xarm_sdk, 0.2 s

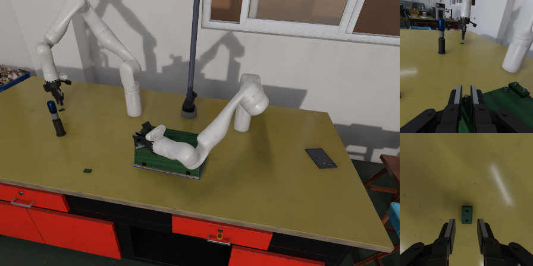R 139 -772 62, 0 0 -100, 50 86 0, 30. L 488 -125 161, -50 -84 -20, -86 49 13, 11. Camera 1310 262 809, -81 -11 -58, -17 98 5
right.set_servo_cartesian([138.9, -771.5, 62.2, 179.9, 0.0, 149.9])
right.set_gripper_position(298)
left.set_servo_cartesian([487.9, -125.1, 160.8, 148.0, -76.3, -88.2])
left.set_gripper_position(110)

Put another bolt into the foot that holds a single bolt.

right.set_servo_cartesian([138.7, -771.6, 62.2, 179.9, 0.0, 149.9])
left.set_servo_cartesian([488.3, -110.8, 180.8, 142.6, -74.7, -82.2])
